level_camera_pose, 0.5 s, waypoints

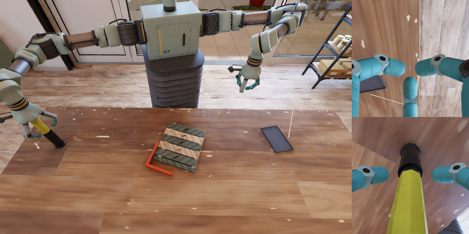R -593 608 426, -2 100 -1, 2 1 100, 59, tips 0 -37 139, 32 18 138, -32 19 138. L 335 572 640, 0 100 0, -45 0 90, 15, tips 0 15 133, 14 -8 133, -14 -8 133. Base. Camera 748, -1 78 63, 100 1 0
R352652357498600499502501600059t500500500i500500500m500500500 L584643410500600500455500590015t500500500i500500500m500500500 B500500500

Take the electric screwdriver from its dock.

R352653356497600501502499600059t500501499 L584643410500600499455500590015
